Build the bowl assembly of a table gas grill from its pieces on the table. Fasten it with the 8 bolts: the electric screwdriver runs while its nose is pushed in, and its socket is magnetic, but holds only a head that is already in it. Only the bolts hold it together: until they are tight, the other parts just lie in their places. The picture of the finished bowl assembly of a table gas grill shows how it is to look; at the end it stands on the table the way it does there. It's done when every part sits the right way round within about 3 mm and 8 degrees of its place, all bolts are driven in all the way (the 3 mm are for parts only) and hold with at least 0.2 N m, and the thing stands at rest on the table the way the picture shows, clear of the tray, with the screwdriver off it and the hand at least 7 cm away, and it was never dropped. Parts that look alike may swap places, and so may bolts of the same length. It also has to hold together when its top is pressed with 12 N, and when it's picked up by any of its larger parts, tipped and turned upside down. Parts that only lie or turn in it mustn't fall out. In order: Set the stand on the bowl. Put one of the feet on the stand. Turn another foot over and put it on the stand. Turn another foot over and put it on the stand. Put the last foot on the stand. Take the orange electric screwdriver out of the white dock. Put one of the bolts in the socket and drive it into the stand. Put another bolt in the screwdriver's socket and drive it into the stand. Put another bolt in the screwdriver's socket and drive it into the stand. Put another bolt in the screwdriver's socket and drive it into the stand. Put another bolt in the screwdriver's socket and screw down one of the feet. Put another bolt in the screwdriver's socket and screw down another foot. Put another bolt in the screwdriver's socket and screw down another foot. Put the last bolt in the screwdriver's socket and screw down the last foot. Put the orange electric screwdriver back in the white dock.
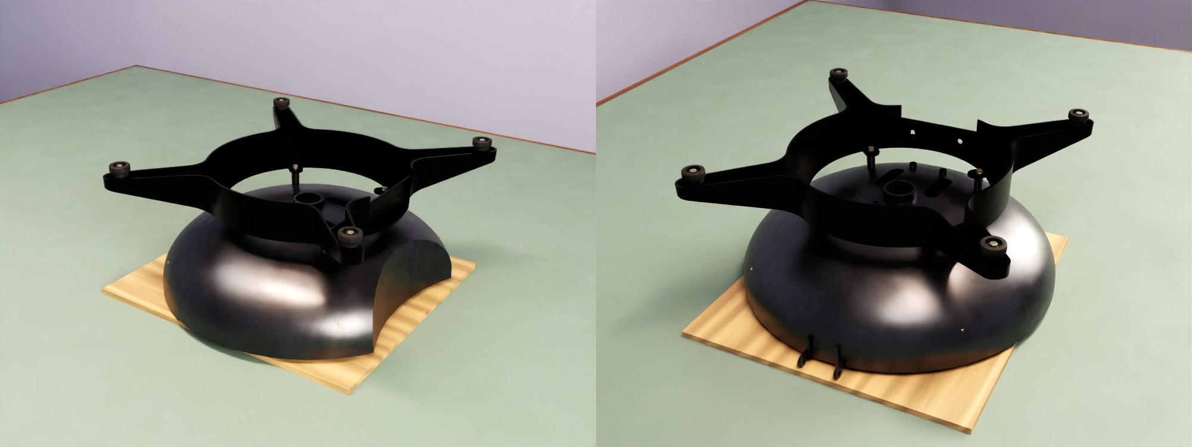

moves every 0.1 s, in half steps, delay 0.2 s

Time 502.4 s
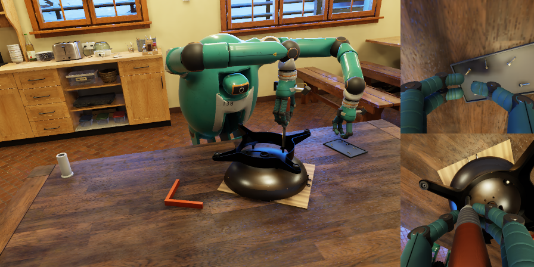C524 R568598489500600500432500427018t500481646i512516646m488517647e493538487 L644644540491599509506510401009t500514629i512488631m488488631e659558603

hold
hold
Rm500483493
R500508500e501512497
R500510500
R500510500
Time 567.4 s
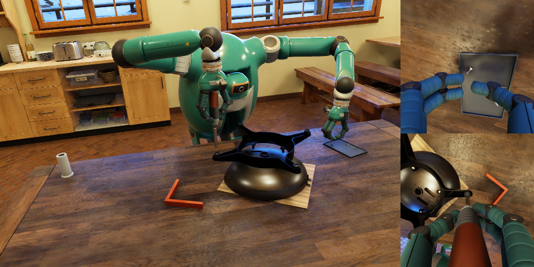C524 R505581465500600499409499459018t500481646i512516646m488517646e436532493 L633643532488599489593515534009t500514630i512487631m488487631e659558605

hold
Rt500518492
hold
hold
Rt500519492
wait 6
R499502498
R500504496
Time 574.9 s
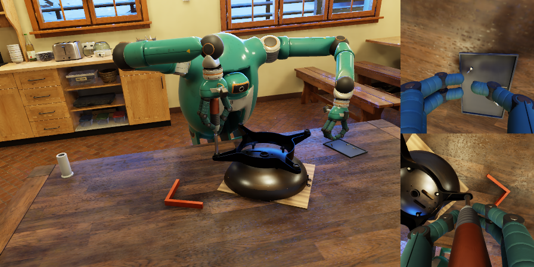C524 R505587464500600499409499459018t500481646i512516646m488517646e436534492 L633643532488599489593515534009t500514630i512487631m488487631e659558605

R498502501i500489496
R497502499t500518492m500484494
R497502497
R498502496
R498500496
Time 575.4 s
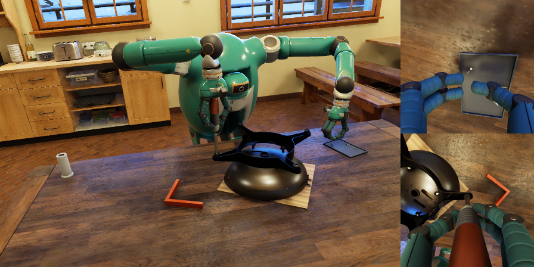C524 R505587464500600499409500459018t500481646i512516646m488517646e436534493 L633643532488599489593515534009t500514630i512487631m488487631e659558605

hold
hold
hold
hold
hold
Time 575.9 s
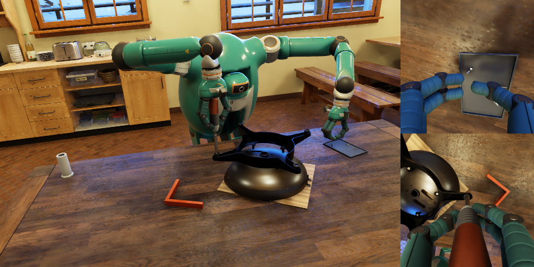C524 R505587464500600499409500459018t500481646i512516646m488517646e436534493 L633643532488599489593515534009t500514630i512487631m488487631e659558605

hold
hold
R502500499
R503500501
R503500501
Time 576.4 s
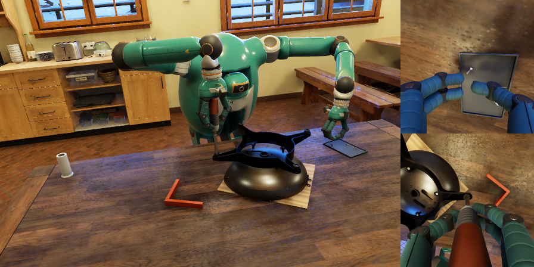C524 R505587464500600499409500459018t500481646i512516646m488517646e436534493 L633643532488599489593515534009t500514630i512487631m488487631e659558605

hold
hold
Rt500519492
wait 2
R501500502
R501502502
R500506500
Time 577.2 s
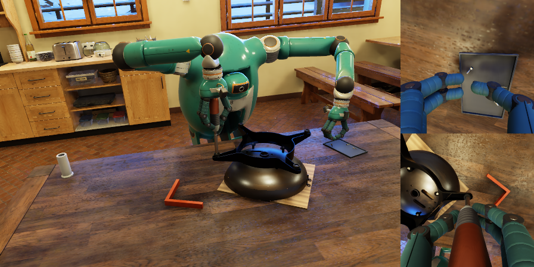C524 R505587464500600499409500459018t500481646i512516646m488517646e436534493 L633643532488599489593515534009t500514630i512487631m488487631e659558605

R500510500
R500512500
hold
hold
hold
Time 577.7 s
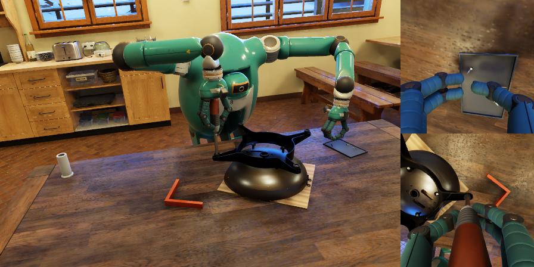C524 R505587464500600499409499459018t500481646i512516646m488517646e436534493 L633643532488599489593515534009t500514630i512487631m488487631e659558605

hold
R500504500
R500498500
R500496500
R500498500
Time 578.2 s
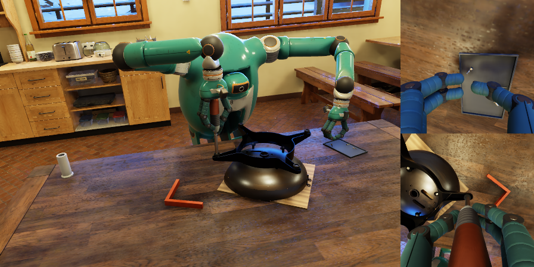C524 R505587464500600499409499459018t500481646i512516646m488517646e436534493 L633643532488599489593515534009t500514630i512487631m488487631e659558605

hold
hold
hold
Rt500518493
R500502500
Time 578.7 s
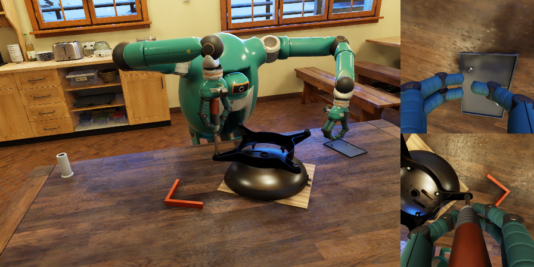C524 R505587464500600499409499459018t500481646i512516646m488517646e436534493 L633643532488599489593515534009t500514630i512487631m488487631e659558605

R500508500
hold
R500508500
hold
hold
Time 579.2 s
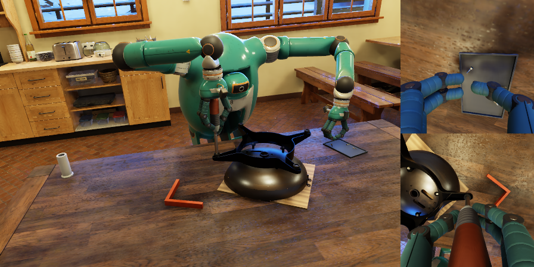C524 R505587464500600499409499459018t500481646i512516646m488517646e436534493 L633643532488599489593515534009t500514630i512487631m488487631e659558605

hold
R500508500
R500510500
R500510500
R500510500
R500510500
R500510500
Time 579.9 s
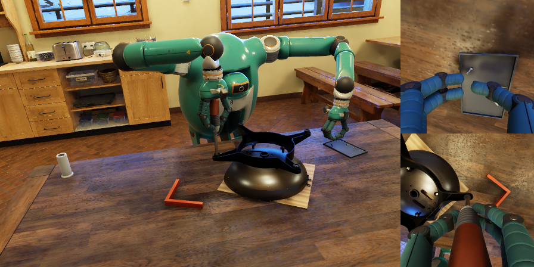C524 R505588464500600499409499459018t500481646i512516646m488517646e436534493 L633643532488599489593515534009t500514630i512487631m488487631e659558605

R500510500 L500502500
R500510500 L497506499500502500500
R500510500 L497510499500504500500
L499512498500504500500
R500512500t500517493 L500512500500504500500
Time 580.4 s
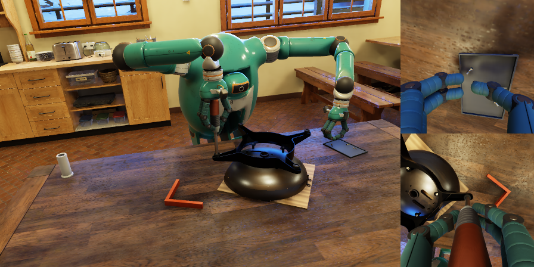C524 R505588464500600499409499459018t500481646i512516646m488517646e436535492 L633644532488599489593515534009t500514630i512487631m488487631e659558605

L498510501500504500500
L499510498
Rt500518493 L499510498
L499510498
R500510500 L500510500
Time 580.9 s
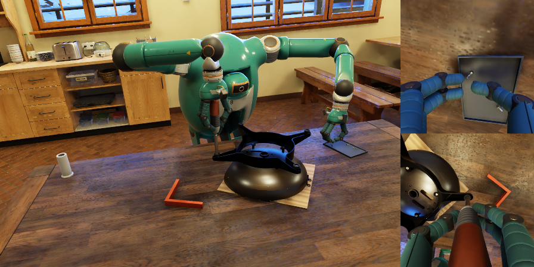C524 R505588464500600499409499459018t500481646i512516646m488517646e436535492 L633647532488599489594515530009t500514630i512487631m488487631e659560604

L500512500
R500512500 L500512500
L500510500
Rt500517493 L502506499
L502506499
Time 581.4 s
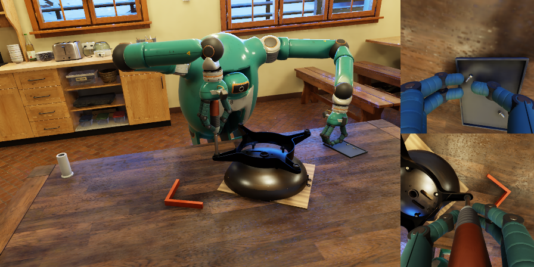C524 R505589464500600499409499459018t500481646i512516646m488517646e436535492 L633650532488599489594515530009t500514630i512487631m488487631e659561604

L501506497
Rt500518493 L501506497
R500512500 L499506498
L500506500
L500500500
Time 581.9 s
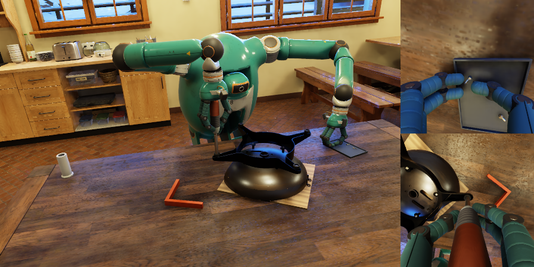C524 R505589464500600499409499459018t500481646i512516646m488517646e436535492 L633651532488599489594515530009t500514629i512487631m488487631e659562604

hold
hold
hold
hold
hold
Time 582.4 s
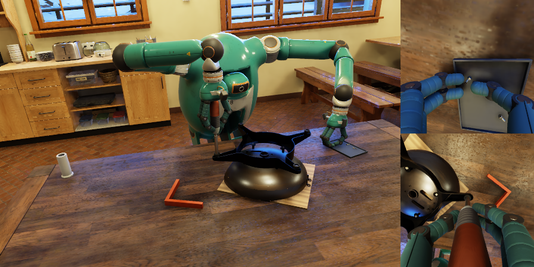C524 R505589464500600499409499459018t500481646i512516646m488517646e436535492 L633652532488599489594515530009t500513629i512487631m488487631e659562604

Li500501500m500501500
Rt500517493 Lt500499500i500501499m500501499
R500510500m500485494 L499502498t500497499i500503499m500503499
Lt500496498i500504498m500504498
Rt500518493m500483494 Lt500496497m500504498
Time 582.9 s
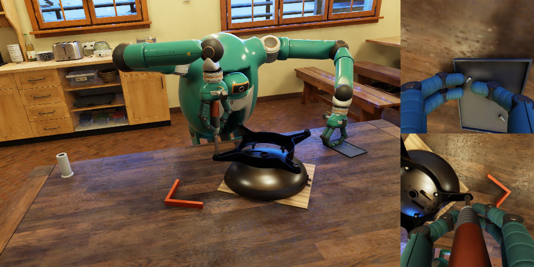C524 R505589464500600499409499459018t500481646i512516646m488517646e436535492 L633652532488599489594515530008t500513629i512488631m488488631e659562604

R500512500t500518492 L500502500t500497499i500503499m500503499
Rt500519492i500488495 L500504500t500497499i500502499m500502499
Lt500499500i500502500m500501500
Lt500498500i500502500m500502500
Rm500483493 L499502498i500502500
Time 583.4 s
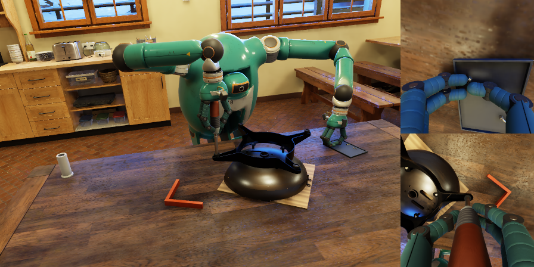C524 R505589464500600499409499459018t500481646i512516646m488517646e436535492 L633652532488599489594515531000t500508627i512492629m488492629e659563603

L499504498t500498500i500502500m500502500
Rm500482493 Lt500498500i500502500m500502500
Rt500520491i500487495 L500504500
Lt500500501i500500501
L500502500i500501501
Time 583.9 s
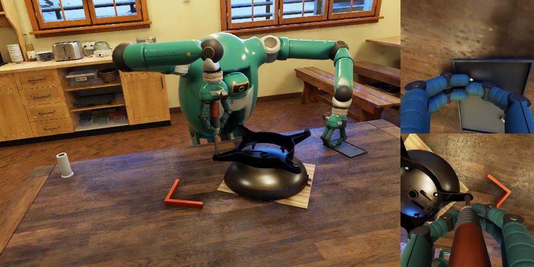C524 R505589464500600499409499459018t500481646i512516646m488517646e436535492 L633652532488599489594515531000t500506627i512495629m488495629e659563603

hold
Lt500499500i500501500m500501500
hold
R500510500
hold
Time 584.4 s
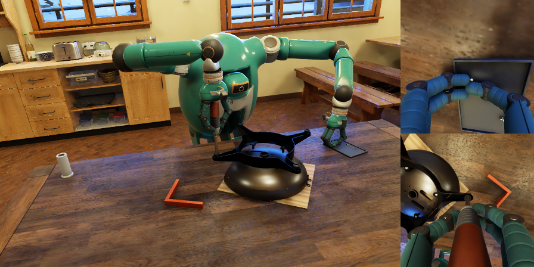C524 R505589464500600499409499459018t500481646i512516646m488517646e436535492 L633652532488599489594515530000t500506628i512495629m488495629e659563603

hold
hold
hold
hold
hold
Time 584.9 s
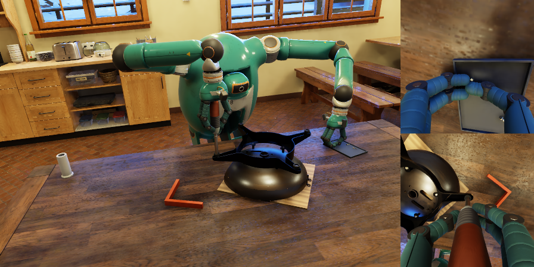C524 R505589464500600499409499459018t500481646i512516646m488517646e436535492 L633652532488599489594515530000t500506628i512495629m488495629e659563603

hold
R500512500
hold
hold
hold
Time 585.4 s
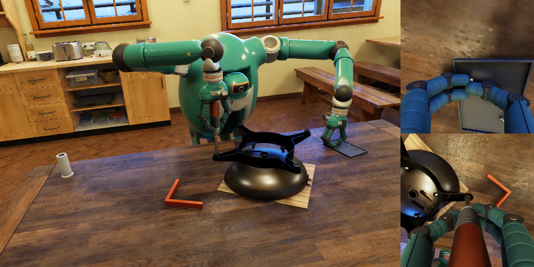C524 R505589464500600499409499459018t500481646i512516646m488517646e436535492 L633652532488599489594515530000t500506628i512495629m488495629e659563603

hold
hold
hold
hold
hold
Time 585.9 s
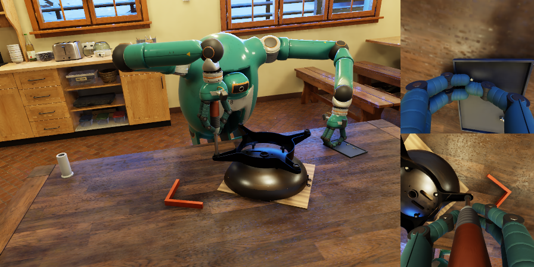C524 R505589464500600499409499459018t500481646i512516646m488517646e436535492 L633652532488599489594515530000t500506628i512495629m488495629e659563603

hold
hold
hold
hold
hold
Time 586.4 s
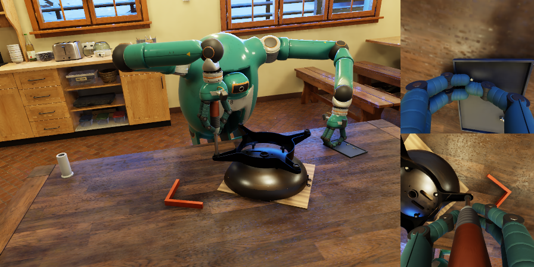C524 R505589464500600499409499459018t500481646i512516646m488517646e436535492 L633652532488599489594515530000t500506628i512495629m488495629e659563603

hold
hold
hold
hold
hold
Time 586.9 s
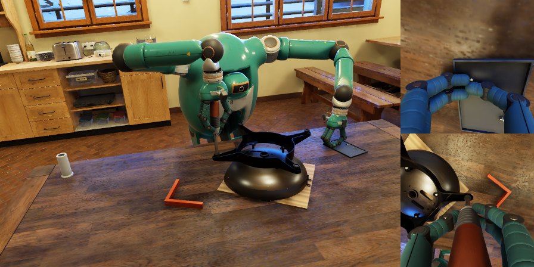C524 R505589464500600499409499459018t500481646i512516646m488517646e436535492 L633652532488599489594515530000t500506628i512495629m488495629e659563603

hold
hold
hold
hold
hold
